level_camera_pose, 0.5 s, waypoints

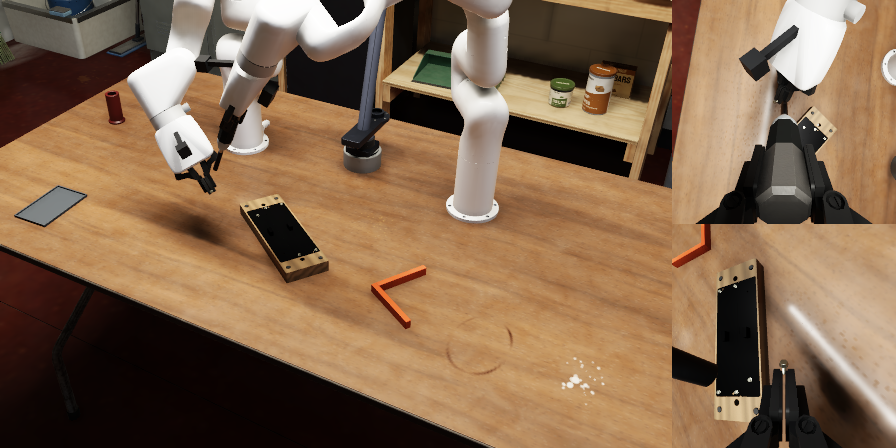R -286 906 1413, 49 77 -40, -86 38 -33, 2. L -205 711 1351, -37 89 27, 35 -14 93, 30. Camera 1049, 0 58 81, 100 0 0
R428726603549577460414538467002 L449678588463589527535486593030

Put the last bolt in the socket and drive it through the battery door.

R426721605558566453435504424000 L448679588462588527535486593000
